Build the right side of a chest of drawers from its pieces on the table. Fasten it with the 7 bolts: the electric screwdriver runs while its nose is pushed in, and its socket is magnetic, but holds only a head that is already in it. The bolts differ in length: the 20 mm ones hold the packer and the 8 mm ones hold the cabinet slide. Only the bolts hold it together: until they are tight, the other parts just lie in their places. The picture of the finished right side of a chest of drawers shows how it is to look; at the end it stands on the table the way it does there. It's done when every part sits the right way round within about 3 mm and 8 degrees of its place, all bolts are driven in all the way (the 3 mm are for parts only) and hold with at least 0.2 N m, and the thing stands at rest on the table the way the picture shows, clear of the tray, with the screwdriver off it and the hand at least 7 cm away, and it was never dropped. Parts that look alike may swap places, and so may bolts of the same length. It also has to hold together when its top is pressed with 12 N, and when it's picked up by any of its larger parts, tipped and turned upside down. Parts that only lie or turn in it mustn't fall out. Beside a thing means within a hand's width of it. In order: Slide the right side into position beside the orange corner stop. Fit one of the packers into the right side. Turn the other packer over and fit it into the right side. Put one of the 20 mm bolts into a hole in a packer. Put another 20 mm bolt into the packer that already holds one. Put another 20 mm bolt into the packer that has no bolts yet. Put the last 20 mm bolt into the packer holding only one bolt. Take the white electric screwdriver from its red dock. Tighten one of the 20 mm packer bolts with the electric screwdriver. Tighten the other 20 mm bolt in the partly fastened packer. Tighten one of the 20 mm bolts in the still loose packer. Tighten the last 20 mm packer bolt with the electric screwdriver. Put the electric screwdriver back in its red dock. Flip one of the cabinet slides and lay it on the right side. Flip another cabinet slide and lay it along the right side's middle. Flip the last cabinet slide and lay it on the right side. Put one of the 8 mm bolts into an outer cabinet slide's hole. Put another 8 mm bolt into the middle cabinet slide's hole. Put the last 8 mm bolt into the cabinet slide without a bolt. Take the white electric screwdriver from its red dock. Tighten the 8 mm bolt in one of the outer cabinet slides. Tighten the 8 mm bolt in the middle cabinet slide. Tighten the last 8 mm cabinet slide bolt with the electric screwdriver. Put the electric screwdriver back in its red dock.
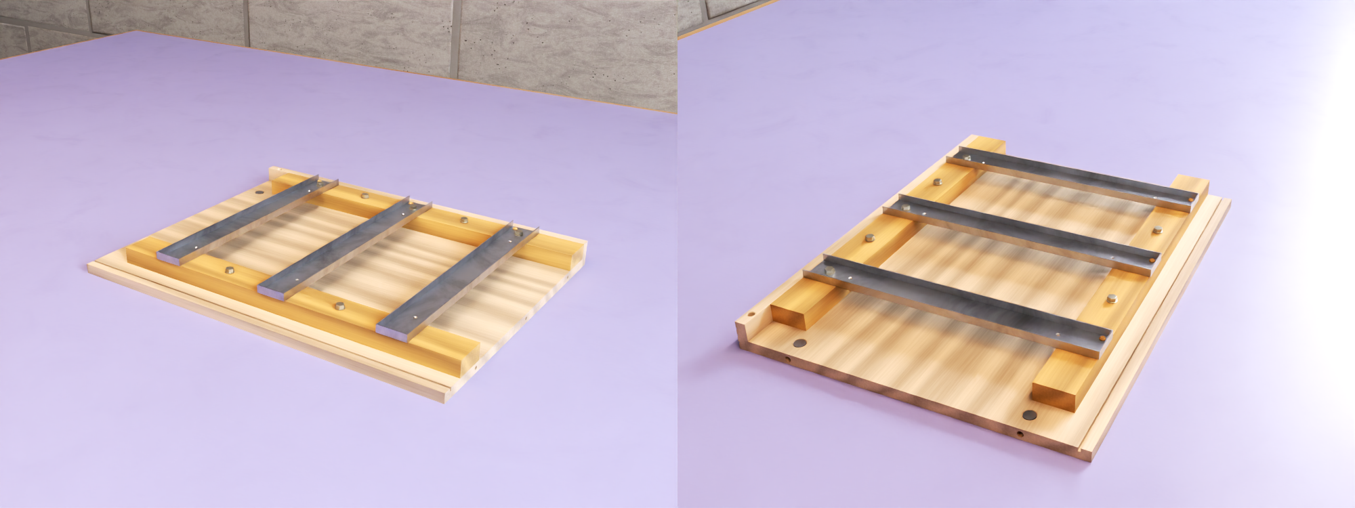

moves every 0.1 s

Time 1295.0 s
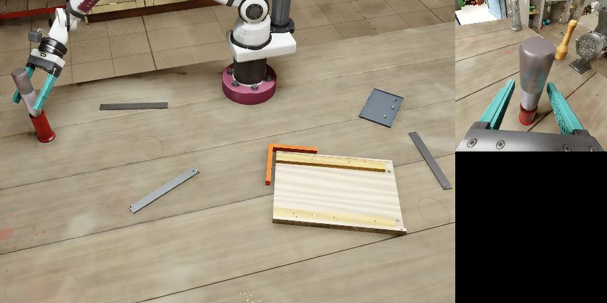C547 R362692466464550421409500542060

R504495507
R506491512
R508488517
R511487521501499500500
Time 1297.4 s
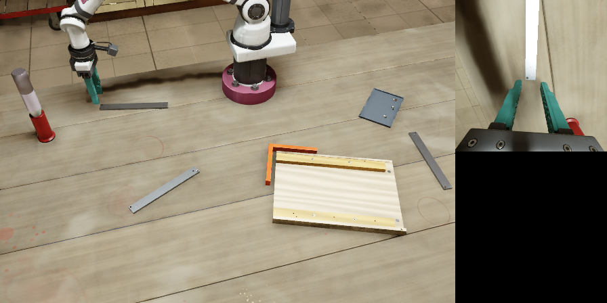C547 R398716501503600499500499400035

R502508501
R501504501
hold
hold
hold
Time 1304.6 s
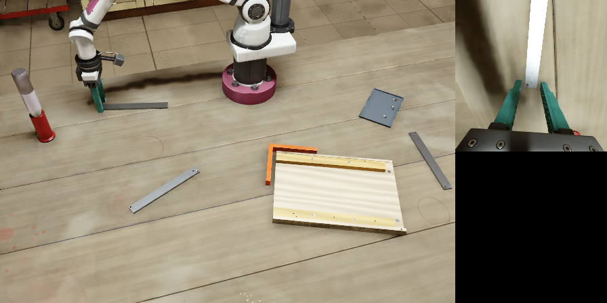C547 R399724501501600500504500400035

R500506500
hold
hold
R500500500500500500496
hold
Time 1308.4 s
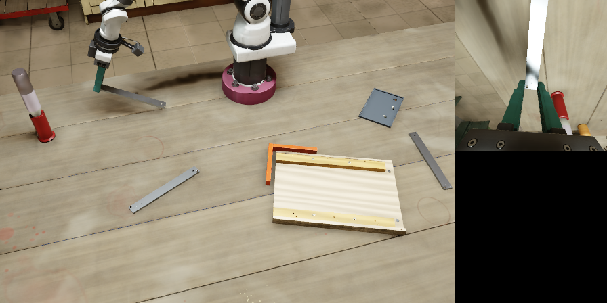C547 R402700496462592502497501400023

R513462485501507520500
R515464482502508520500
R516464481503510522500
R518464478504511525500
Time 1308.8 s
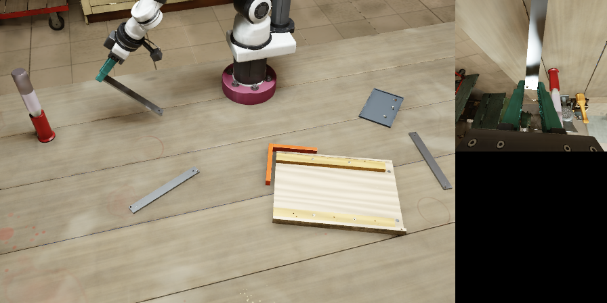C547 R409684489436576510485501401023

R520466476504511527500
R521470476505512527500
R522474479507513526500
R523480481509513526500
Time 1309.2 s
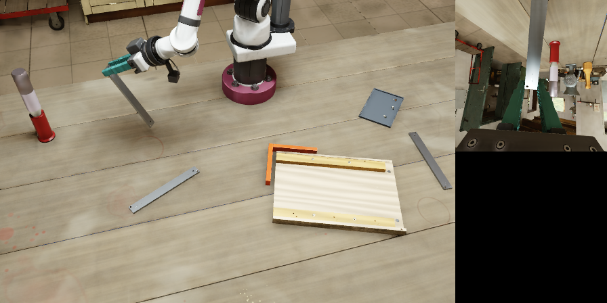C547 R418672479416547528469500405023

R524485481510513526500
R524492482511512526500
R524498485512511526500
R521504489514510526500
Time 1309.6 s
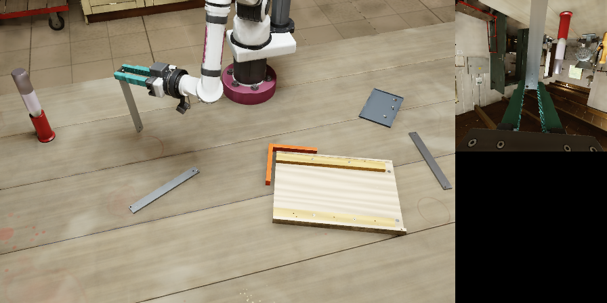C547 R428669472411509545455500411023

R518510491514509526500
R517517492513507522500
R515521493510505517500
R516523492504503507500
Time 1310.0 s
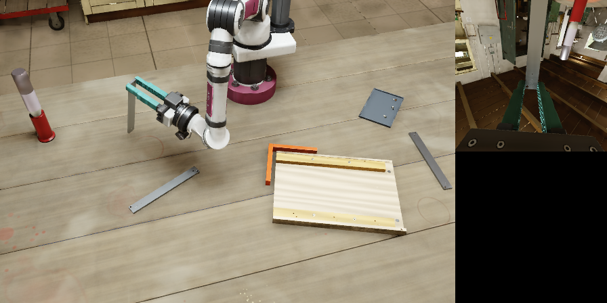C547 R434676468418476552447499415023

R517522490498502496500
R519519489492501486500
R520520488487501479500
R520521488484501475500
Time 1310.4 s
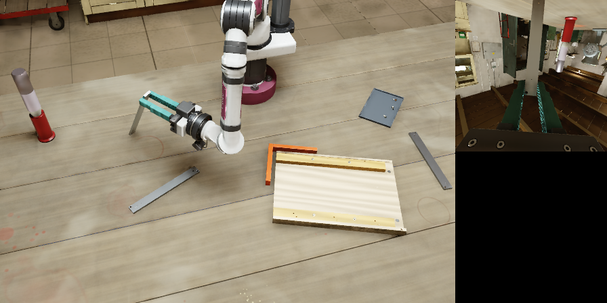C547 R442684463416499554446500416023

R520522488483501474500
R520523488483500474500
R519524488483500475500
R517525488483501475500
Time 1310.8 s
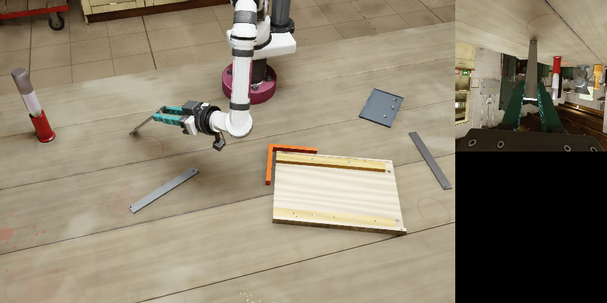C547 R450693458422539550446499416023

R516525489483501474500
R515526491483500474500
R515527492483500474500
R514528493483500474500
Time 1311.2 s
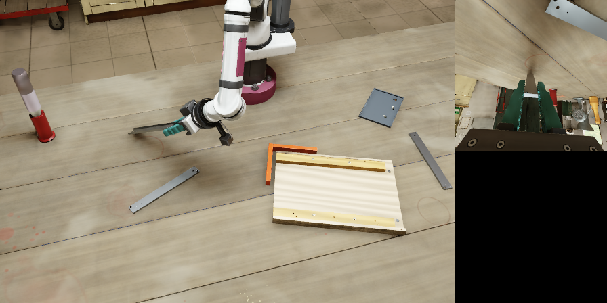C547 R457704454442573537446500416023

R514528493483500473500
R511528493483501474500
R508528493483501475500
R506527495484500476500
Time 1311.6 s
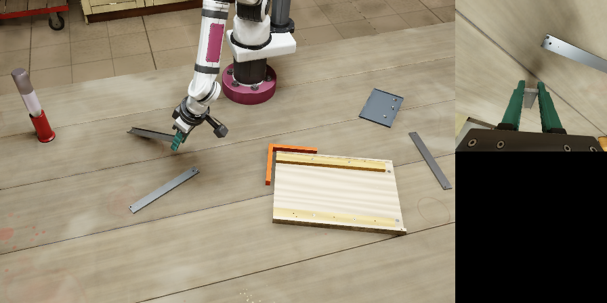C547 R461714452468593521445500416023

R505525497485500478500
R504522498487500482500
R503518498490500485500
R501513498493500489500
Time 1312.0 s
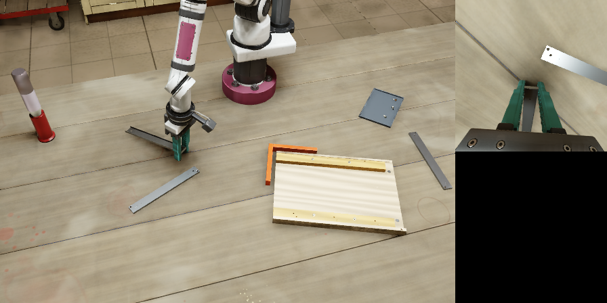C547 R463724451496600503446501416023

R500508499495501493500
R499504499497501497500
R500501500499500499515
R500501500500500500512
